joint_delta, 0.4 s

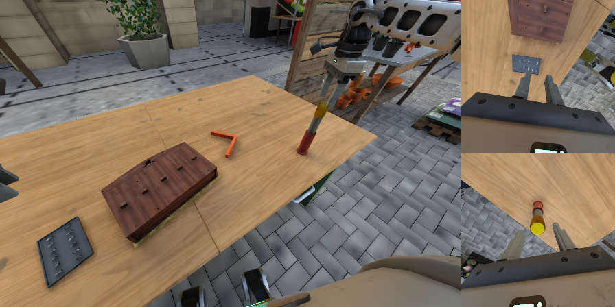R joints 114 54 -112 64 -77 94 -68, 512 -436 1010, 0 0 -100, 97 -26 0, 58. L joints 132 73 -112 123 -70 100 -11, 330 301 1035, 0 1 -100, -87 -50 0, 29. Torso joints 371. Base. Head -13 46. Camera 118 -19 1245, 67 -16 -72, -23 -97 0

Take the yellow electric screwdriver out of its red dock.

R467514474529502438510500 B500500500
